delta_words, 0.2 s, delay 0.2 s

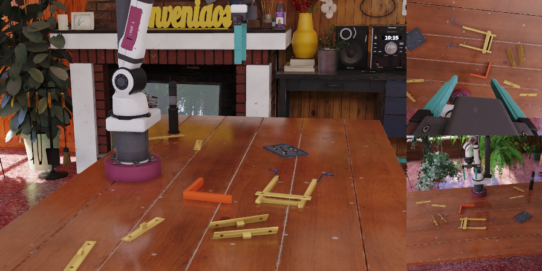R 97 148 1533, 0 100 0, -20 0 -98, 80. Camera 514, 0 23 97, 100 1 0

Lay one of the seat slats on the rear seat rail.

R left 4 down 6 near 5
